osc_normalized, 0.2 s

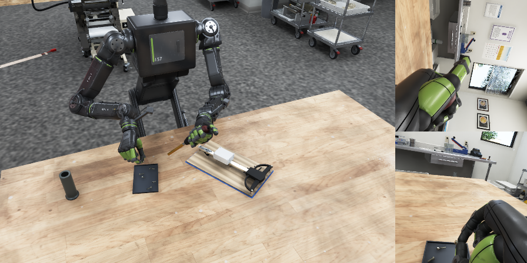R 535 -255 77, 56 22 -80, 75 -55 37, 0, tips 18 40 106, 19 53 107, 7 45 63, -10 43 56, -22 42 51. L 627 -86 267, 32 -73 60, -91 -5 42, 0, tips 66 -95 79, 21 -43 79, 5 -37 73, -11 -37 73, -29 -51 78. Base. Camera 1402 -387 907, -73 30 -62, 38 93 1

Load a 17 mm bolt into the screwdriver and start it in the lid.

[-0.002, -0.012, 0.072, -0.006, -0.200, 0.035, 1.00, 0.000, 0.000, 0.000, 0.000, 0.000, 0.000, 0.000, 0.000, 0.000, 0.000, 0.000, 0.000, 0.000, 0.000, 0.000, 0.060, -0.137, -0.047, -0.210, 0.064, -0.104, 1.00, 0.000, 0.000, 0.000, 0.000, 0.000, 0.000, 0.000, 0.000, 0.000, 0.000, 0.000, 0.000, 0.000, 0.000, 0.000, 0.000, 0.000, 0.000]
